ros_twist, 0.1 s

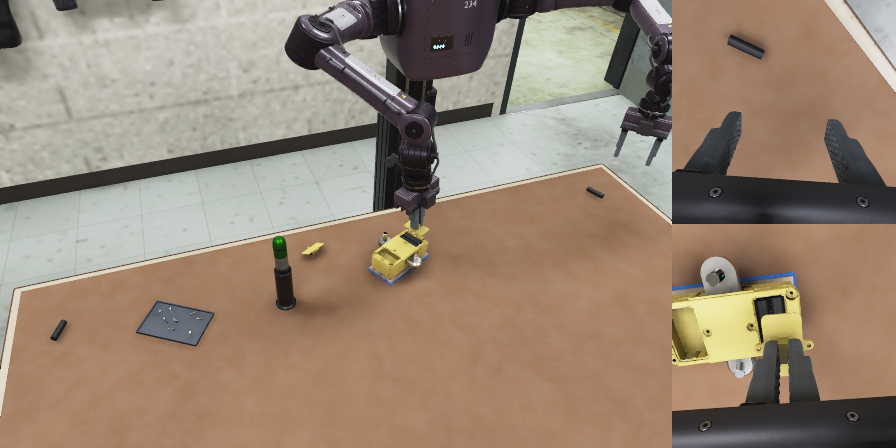R 473 -228 867, -1 9 -100, -42 91 9, 7. L 467 401 925, 8 -10 -99, 77 64 0, 68. Base. Camera 1381 -727 1736, -72 23 -65, 31 95 -1

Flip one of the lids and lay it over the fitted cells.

right_twist: {linear: {x: -0.003, y: -0.027, z: -0.010}, angular: {x: -0.17, y: -0.06, z: 0.12}}
right_gripper: {position: 0.000}
left_twist: {linear: {x: 0.000, y: 0.000, z: 0.000}, angular: {x: 0.00, y: 0.00, z: 0.00}}
left_gripper: {position: 0.068}
cmd_vel: {linear: {x: 0.000, y: 0.000}, angular: {z: 0.00}}
